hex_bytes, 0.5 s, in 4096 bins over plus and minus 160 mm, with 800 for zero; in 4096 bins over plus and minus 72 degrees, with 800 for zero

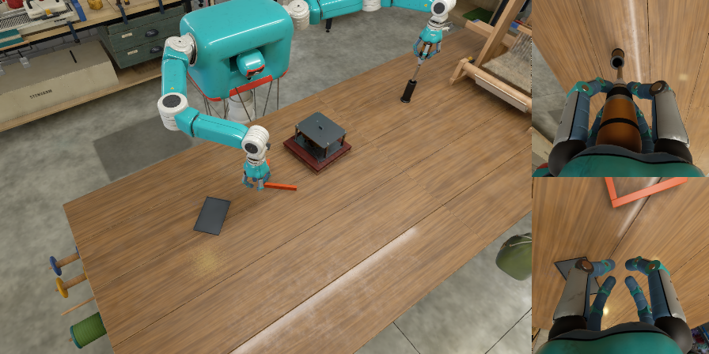R -28 958 719, 0 100 -1, 36 -1 -93, 24, tips 0 -19 123, 18 0 123, 0 19 123, -19 0 123. L 677 835 1315, 1 100 0, 92 -1 -40, 28, tips 0 21 122, 22 0 122, 0 -21 122, -19 0 121. Base. Camera 1845, 0 79 62, 100 0 0

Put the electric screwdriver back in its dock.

800800800800800800CE58008008008008008008008008008008008008A884980D7FE8007CCE52800800800800800800800800800800800800800800800
